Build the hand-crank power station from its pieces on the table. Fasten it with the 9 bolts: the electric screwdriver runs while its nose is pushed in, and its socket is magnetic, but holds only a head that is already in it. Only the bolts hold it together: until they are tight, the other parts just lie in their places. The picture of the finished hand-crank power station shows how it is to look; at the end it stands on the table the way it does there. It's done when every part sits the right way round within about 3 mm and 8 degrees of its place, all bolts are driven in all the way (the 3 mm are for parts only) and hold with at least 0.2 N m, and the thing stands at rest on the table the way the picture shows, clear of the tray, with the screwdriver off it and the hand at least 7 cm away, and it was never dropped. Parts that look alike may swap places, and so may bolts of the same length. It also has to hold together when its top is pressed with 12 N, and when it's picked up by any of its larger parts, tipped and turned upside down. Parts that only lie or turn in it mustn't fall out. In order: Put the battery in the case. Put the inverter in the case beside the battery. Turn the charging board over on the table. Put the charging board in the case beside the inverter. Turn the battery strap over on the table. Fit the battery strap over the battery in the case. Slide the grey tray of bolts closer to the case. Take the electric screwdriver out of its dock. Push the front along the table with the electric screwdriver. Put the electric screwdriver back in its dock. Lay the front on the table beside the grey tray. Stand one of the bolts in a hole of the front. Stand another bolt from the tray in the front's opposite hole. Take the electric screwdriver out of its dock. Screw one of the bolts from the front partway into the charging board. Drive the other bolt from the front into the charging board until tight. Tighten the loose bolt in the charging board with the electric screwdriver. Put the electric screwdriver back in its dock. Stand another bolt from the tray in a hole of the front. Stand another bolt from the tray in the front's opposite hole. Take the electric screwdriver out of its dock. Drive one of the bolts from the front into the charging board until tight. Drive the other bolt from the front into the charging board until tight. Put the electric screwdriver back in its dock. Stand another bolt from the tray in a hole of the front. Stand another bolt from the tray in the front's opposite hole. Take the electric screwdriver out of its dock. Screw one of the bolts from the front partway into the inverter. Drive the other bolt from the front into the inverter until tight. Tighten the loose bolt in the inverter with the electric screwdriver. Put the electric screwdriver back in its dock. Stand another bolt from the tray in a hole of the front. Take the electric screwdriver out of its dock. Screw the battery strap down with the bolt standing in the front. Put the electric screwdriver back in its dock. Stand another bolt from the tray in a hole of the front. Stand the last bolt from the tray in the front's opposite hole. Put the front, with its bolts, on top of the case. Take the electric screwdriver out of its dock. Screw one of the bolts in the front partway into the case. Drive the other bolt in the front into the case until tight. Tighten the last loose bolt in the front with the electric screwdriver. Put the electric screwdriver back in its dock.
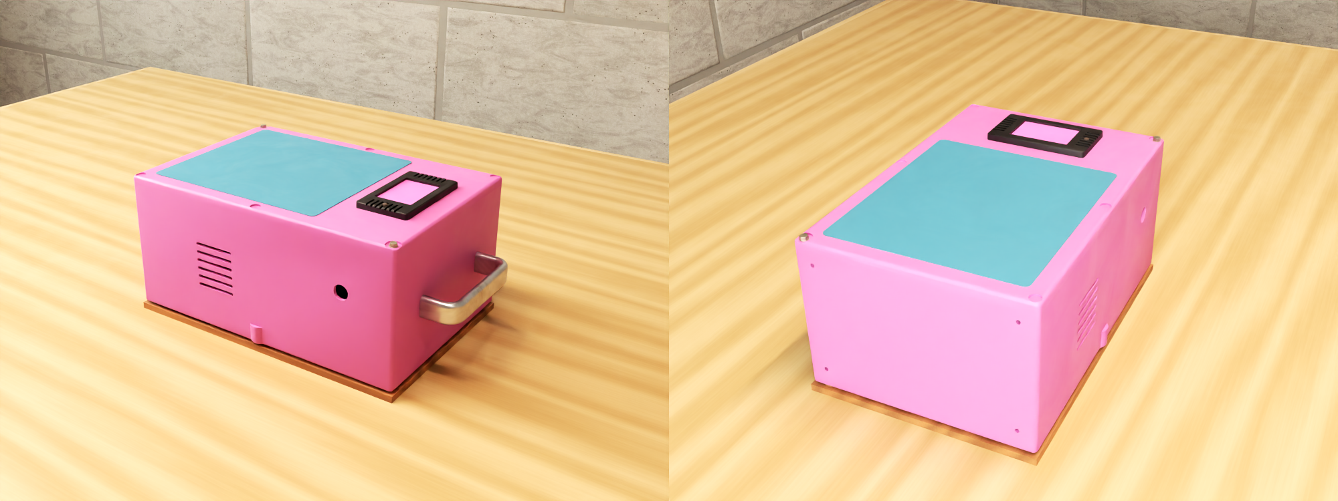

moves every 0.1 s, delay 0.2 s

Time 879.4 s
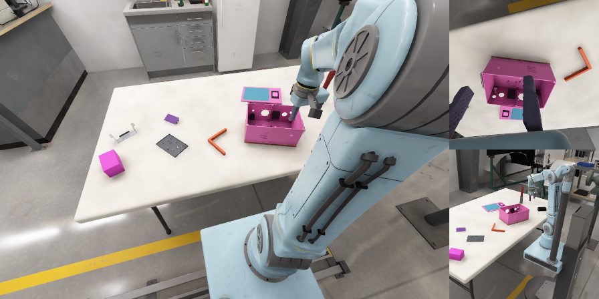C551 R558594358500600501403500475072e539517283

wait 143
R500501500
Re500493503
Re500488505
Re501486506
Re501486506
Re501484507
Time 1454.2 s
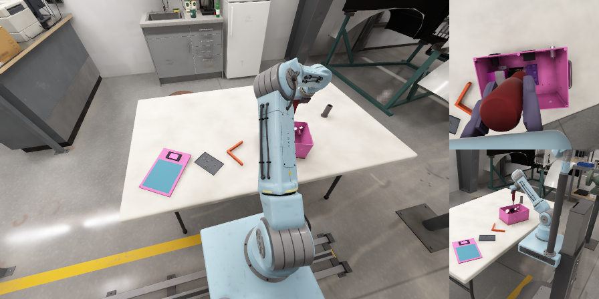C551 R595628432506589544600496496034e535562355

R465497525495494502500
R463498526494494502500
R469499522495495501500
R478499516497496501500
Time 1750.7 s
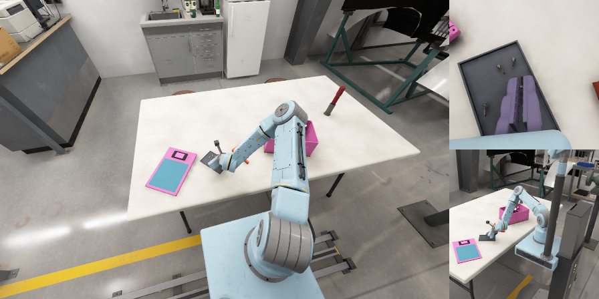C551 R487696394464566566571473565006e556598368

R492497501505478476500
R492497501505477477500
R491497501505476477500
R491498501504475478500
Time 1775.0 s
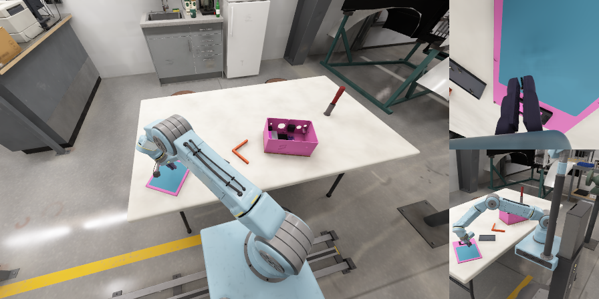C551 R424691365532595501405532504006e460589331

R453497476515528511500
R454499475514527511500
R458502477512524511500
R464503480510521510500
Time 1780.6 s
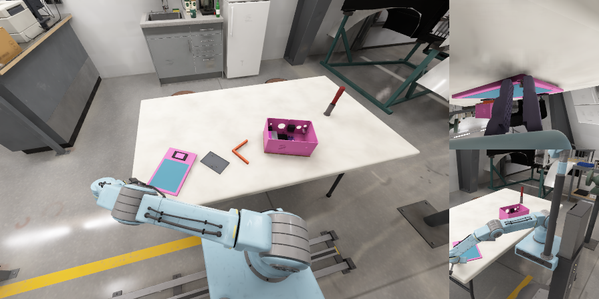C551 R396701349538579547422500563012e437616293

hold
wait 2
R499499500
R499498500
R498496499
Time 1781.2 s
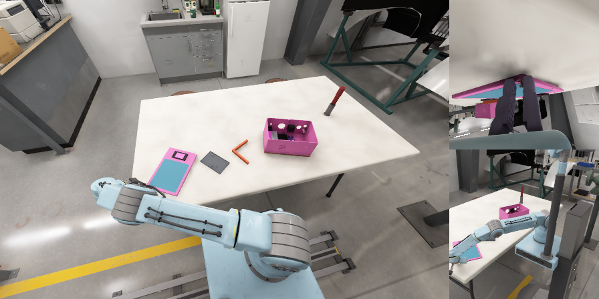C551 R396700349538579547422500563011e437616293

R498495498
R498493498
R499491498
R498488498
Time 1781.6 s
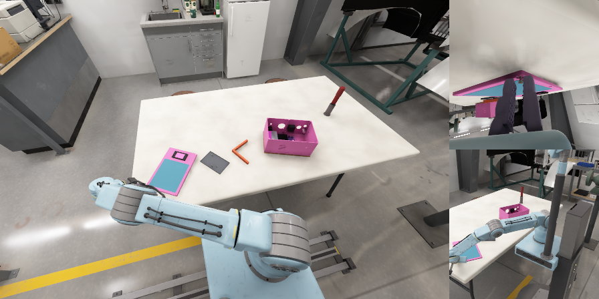C551 R395698349538579547422500563011e437615292

R498484497
R499486498
hold
R500499500
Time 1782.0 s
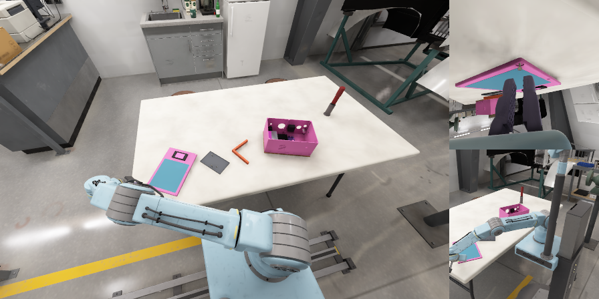C551 R394692348538579547422500563011e437610291

hold
hold
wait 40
R505498503501502501504
R513496508502504503500
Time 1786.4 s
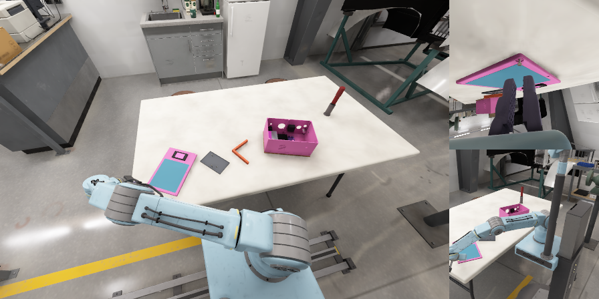C551 R394692348538579547422500563011e437610291

R524492515503507506500
R533487523504510509500e509461510
R539484527504513511500
R541484527504514511500
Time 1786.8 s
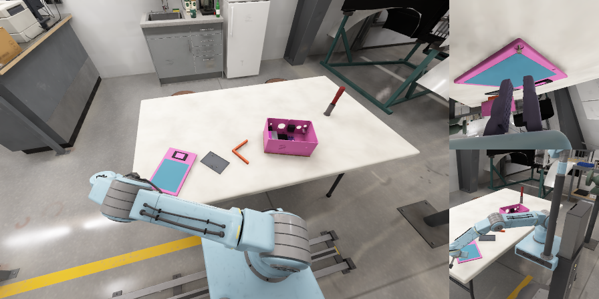C551 R404689354536580547429490570015e439599293

R541484527505514511503
R541485529505514511500
R541484530504514512504
R540484528504514511500
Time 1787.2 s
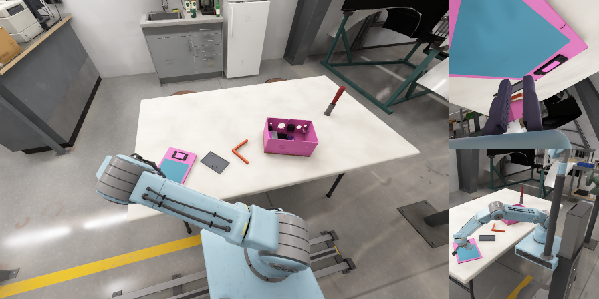C551 R424681368531583546451473583021e445584298

R541483527504514511500
R540484526503514511500
R541484527503515511504
R541484526503515511500
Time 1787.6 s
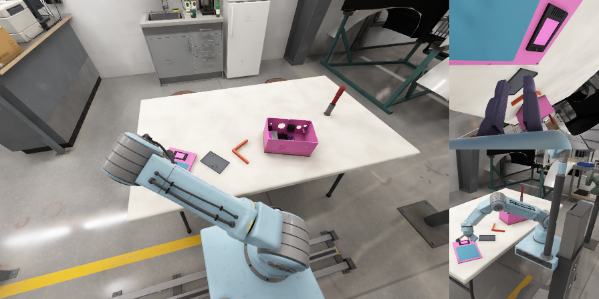C551 R439675378527586544472463589020e452573305

R540484526503514510503
R541484526503514510500
R541485527503515511500
R542484528503515511500
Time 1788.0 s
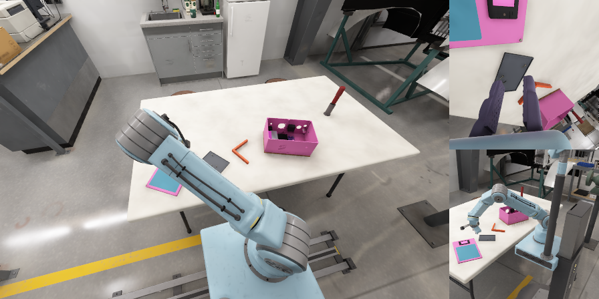C551 R457668389523587543498456590026e461565313

R541484528502514510504e534482527
R542484528502515510500
R542484528502515511503
R540485527502515511500
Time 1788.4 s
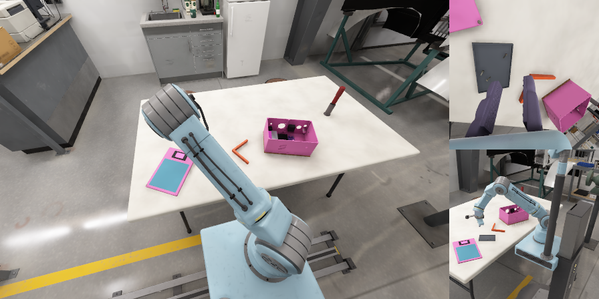C551 R475661401518589542526455585031e475557324

R540485527501515511500
R541485527501515510500
R543485528501515510504
R543485528501515510500
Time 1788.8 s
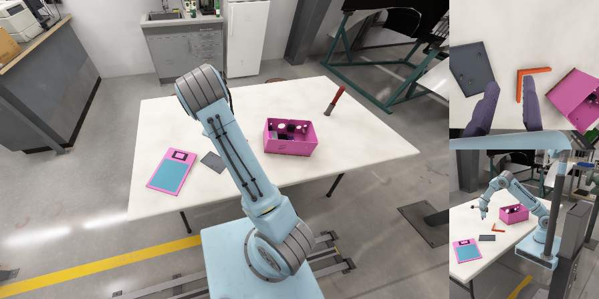C551 R493655413513591540551459575033e491552334

R544486528501516510500e543496519
R541487527500516510500
R541485528500516510504
R539485527500515510500
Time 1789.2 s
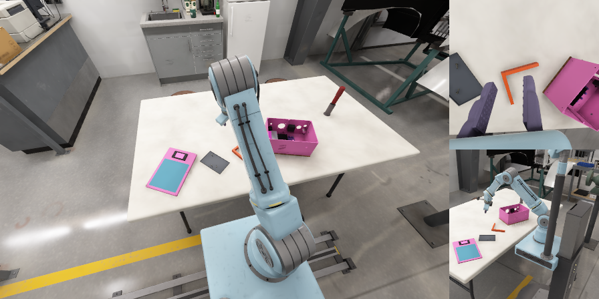C551 R512649425509592538573468560037e509551342

R540484527500515510503
R540484526500515510500
R540484526500516510500
R541483527500516510500
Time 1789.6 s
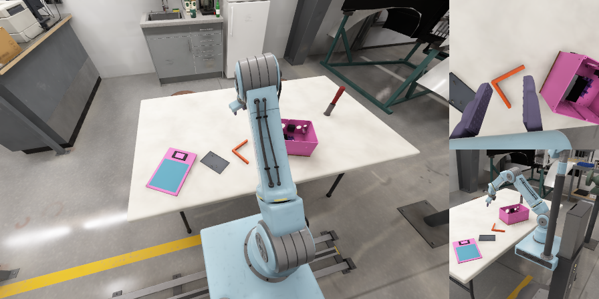C551 R529642436504593537589480541043e522553347

R540485527499515509504
R539485527499515509500
R533487522499512507500
R526490516499509505500
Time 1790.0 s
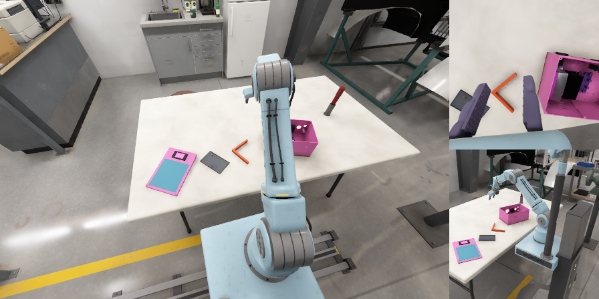C551 R549634449498594535598496517047e533561354

R516494509500506503500
R507498504
R502499501
R500500500500500500500
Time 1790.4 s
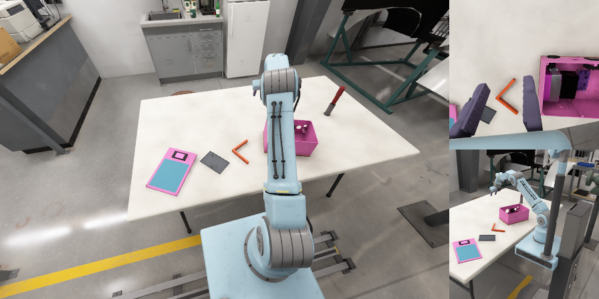C551 R554632453497594535600499510047e538566357

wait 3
B500497500
B500491500
B500483500
B500476500
B499470500
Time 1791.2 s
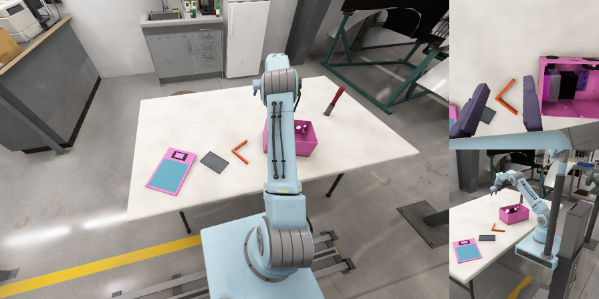C551 R554632453497594535600499510047e540566358

B499463500
B500457500
B500452500
B499446500
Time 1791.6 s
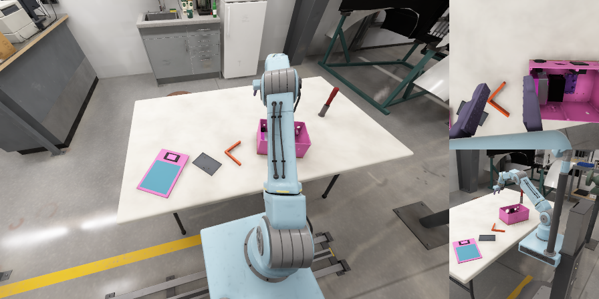C551 R554632453497594535600499510047e541566358

B499442500
B499438500
R500500501 B499435500
B499433500
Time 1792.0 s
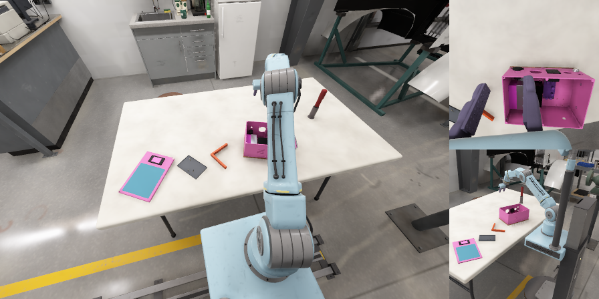C551 R554632453497594535600499510047e539566357

B499431500
B499430500
B499430500
B499430500
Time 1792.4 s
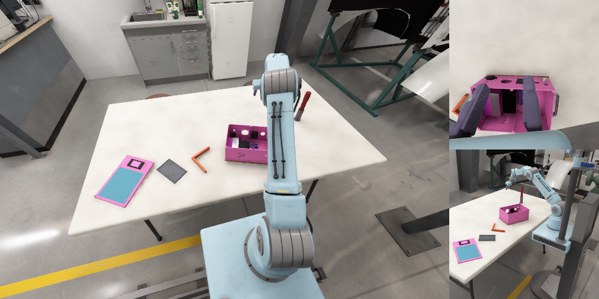C551 R554632453497594535600499510047e539566357

B499431500
B499433500
B499435500
B499440499
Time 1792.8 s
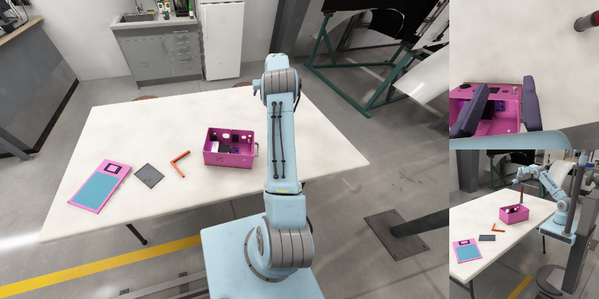C551 R554632453497594535600499510047e542566358

B499444499
B499448500
B500452500
B500459500
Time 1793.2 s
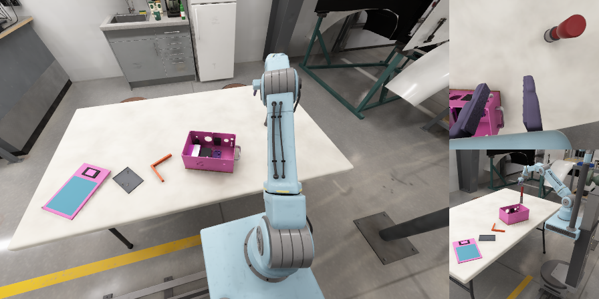C551 R554632453497594535600499510047e541566358

B499465500
B499471500
B500477500
B500485500
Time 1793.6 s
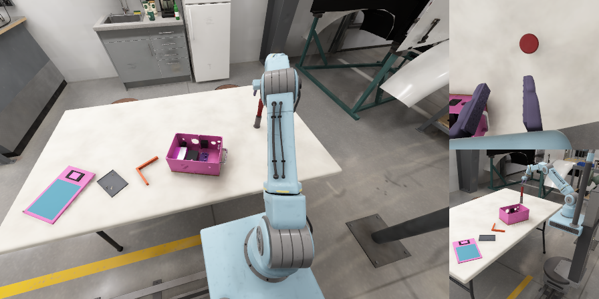C551 R554632453497594535600500510047e540566358

B500493500
hold
hold
hold
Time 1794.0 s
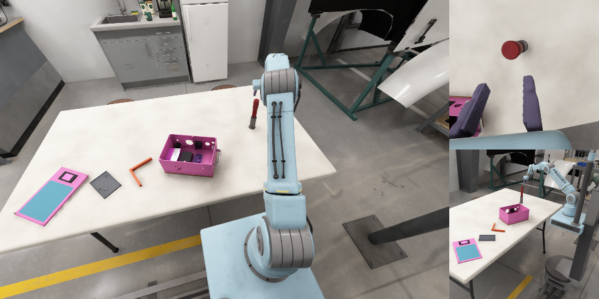C551 R554632453497594535600500510047e538566358

hold
hold
hold
hold
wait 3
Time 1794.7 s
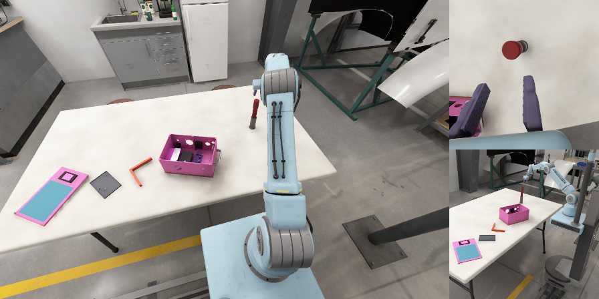C551 R554632453497594535600499510047e538566357

hold
R500501500
R499509502504500500500
R498519505507500501500
R497523507507500501500
R498522507505500501500
R499513504503500501500
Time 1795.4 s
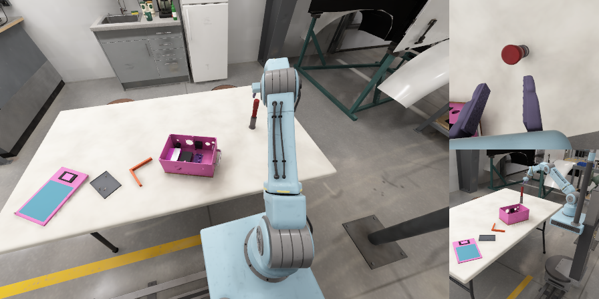C551 R554638455496591542600499510047e539566358

hold
R499500500
hold
hold
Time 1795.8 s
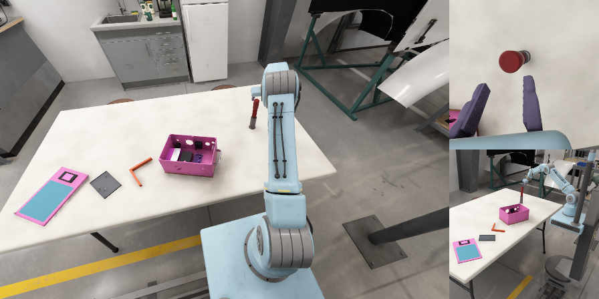C551 R553641456496590544600500510047e539568359

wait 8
R500503501
R499510505
R499514507
R499512507501500499500
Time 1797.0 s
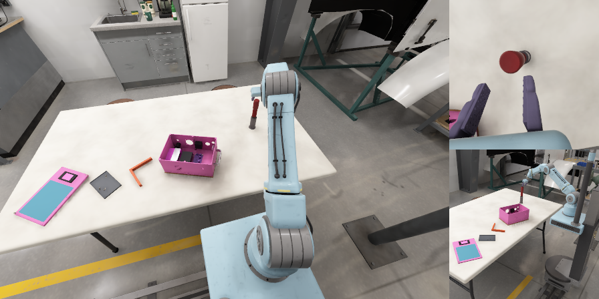C551 R553644457496590544600500510047e539569360

R500509505
R499508504
R500509504
R500509504
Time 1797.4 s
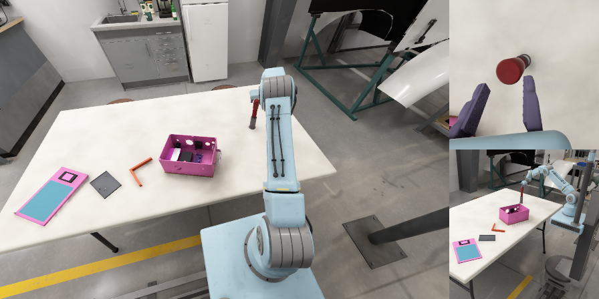C551 R553649459496589545600499510047e539573362

R500508504
R500508504
R500509504
R500509504
